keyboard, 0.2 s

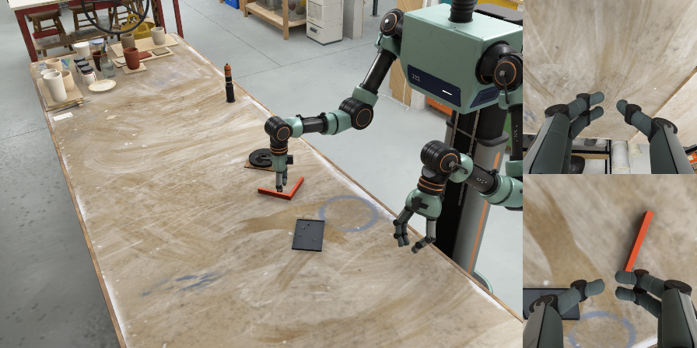R 8 1031 1405, 0 100 0, 12 0 99, 12, tips 0 -15 130, 12 14 130, -12 14 130. L 325 880 932, -27 93 -26, 61 -4 -79, 17, tips 0 18 146, 12 -16 146, -12 -16 146. Base. Camera 1108, -3 57 82, 100 6 0

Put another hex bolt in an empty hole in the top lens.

R> s1 x1 L> s1 B -2 36 0.0
